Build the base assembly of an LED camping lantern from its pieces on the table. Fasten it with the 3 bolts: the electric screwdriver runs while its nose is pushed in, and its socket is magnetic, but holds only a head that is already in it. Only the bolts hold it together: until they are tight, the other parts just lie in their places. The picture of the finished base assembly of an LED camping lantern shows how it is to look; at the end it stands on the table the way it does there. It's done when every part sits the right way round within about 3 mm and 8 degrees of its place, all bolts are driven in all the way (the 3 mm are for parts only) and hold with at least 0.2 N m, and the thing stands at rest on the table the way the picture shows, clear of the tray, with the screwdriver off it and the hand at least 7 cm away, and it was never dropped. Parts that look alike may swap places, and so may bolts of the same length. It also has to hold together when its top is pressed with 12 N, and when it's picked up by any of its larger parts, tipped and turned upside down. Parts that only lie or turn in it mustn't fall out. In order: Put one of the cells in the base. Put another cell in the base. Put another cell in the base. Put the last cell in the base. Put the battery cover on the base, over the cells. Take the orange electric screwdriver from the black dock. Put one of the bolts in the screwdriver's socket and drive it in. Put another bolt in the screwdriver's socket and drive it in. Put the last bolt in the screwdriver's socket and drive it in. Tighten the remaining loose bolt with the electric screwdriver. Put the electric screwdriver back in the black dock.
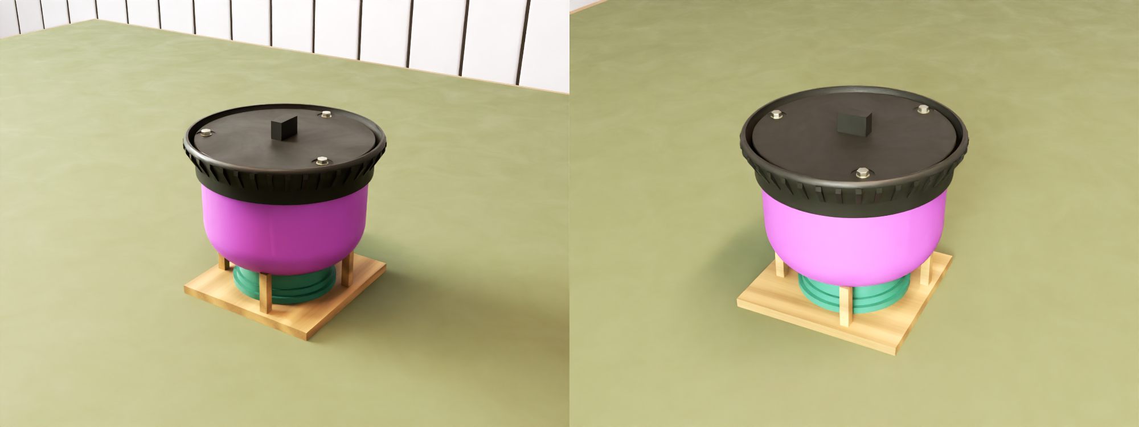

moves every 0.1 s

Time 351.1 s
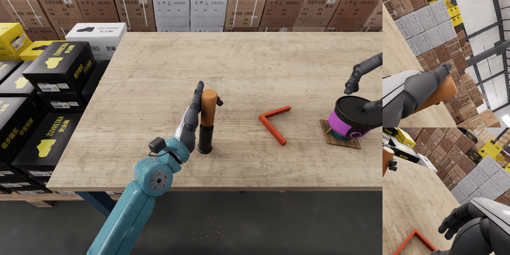C550 R587562322491598519459479589029t515525624i524569625m506569625e634553237 L521575328594469516514491401000t564404580i523422603m505421608e445613237 E500550

L496500498501500496500i500507496m500507496
Lt500501500i500507496m500506497
L499500499500500499500m500506497
R500500500 Lt501500500i500505497
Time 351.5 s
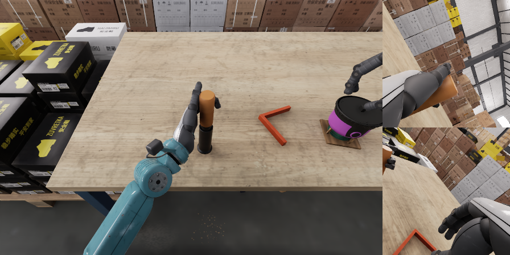C550 R587562322491598519459479589029t515525624i524569625m506569625e634554237 L520575327593466516514492401000t564404579i523425602m505427604e442613238 E500550

Li500505497m500505497
Lm500504497
Li500506497m500505497
Li500506496m500505496
